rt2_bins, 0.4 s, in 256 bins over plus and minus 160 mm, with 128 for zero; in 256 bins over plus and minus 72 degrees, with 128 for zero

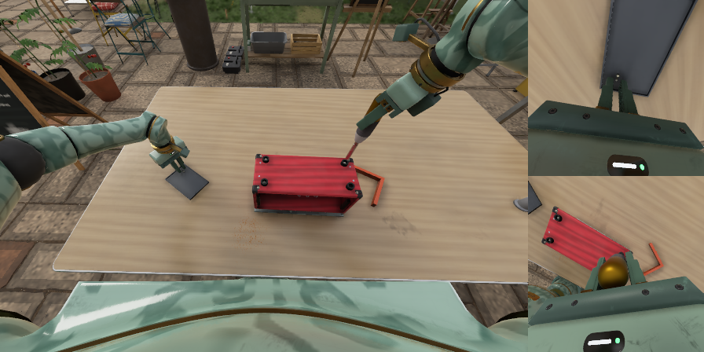R 468 -242 322, 27 22 -94, 63 -78 0, 34. L 547 333 22, 0 0 -100, -79 61 0, 12. Base. Head 0 57. Camera 140 0 592, 54 0 -84, 0 -100 0

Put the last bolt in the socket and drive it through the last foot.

0 128 128 128 128 128 128 200 128 127 124 128 128 124 228 128 128 128 128 128
